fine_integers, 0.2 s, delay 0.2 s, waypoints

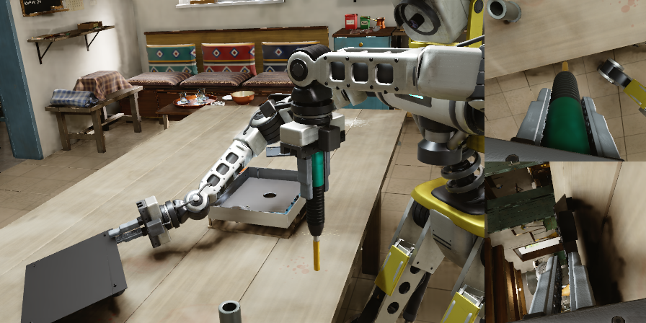R 724 -289 66, 98 -4 -19, -19 1 -98, 9. L 409 134 282, 0 0 -100, -93 -36 0, 31. Base. Camera 795 886 647, -31 -89 -34, -93 35 -7
72398,-28947,6564,-13253,13818,-11395,928,40941,13428,28197,25939,-17720,57,3120,0,0,0

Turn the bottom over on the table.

72384,-28929,6655,-13229,13881,-11390,29,40951,13343,28334,25943,-17722,66,0,-57,-6,2
